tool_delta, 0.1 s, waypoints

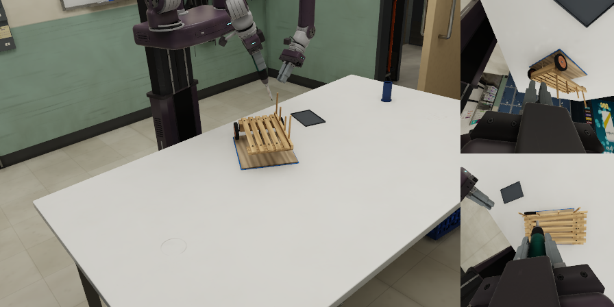R 69 453 1512, 30 92 24, 22 18 -96, 31. L 168 600 1763, -51 76 -41, 62 -1 -78, 10. Base. Camera 794, -4 47 88, 100 8 0

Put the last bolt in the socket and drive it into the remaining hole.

R527590496486476499490 L511493471500501498501 B500499499
